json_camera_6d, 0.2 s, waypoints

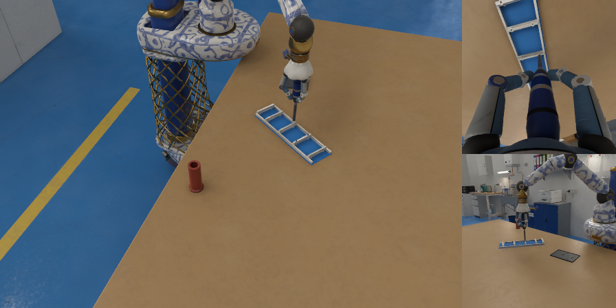R 222 -195 1482, 4 72 70, 99 7 -13, 20, tips 0 -18 145, 19 12 145, -12 8 146. Base. Camera 1056, -1 -71 -71
{"arm": {"position": [0.222, -0.195, 1.482], "rotation": [0.138, -0.694, 0.707, 0.990, 0.068, -0.126], "gripper": 0.020, "thumb": [0.000, -0.018, 0.145], "index": [0.019, 0.012, 0.145], "middle": [-0.012, 0.008, 0.146]}, "base": [0.000, 0.000, 0.000]}

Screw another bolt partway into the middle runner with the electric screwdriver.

{"arm": {"position": [0.222, -0.193, 1.484], "rotation": [0.138, -0.694, 0.707, 0.990, 0.068, -0.126], "gripper": 0.018, "thumb": [0.000, 0.009, 0.130], "index": [-0.017, -0.012, 0.114], "middle": [0.020, -0.010, 0.120]}, "base": [0.000, 0.000, 0.000]}
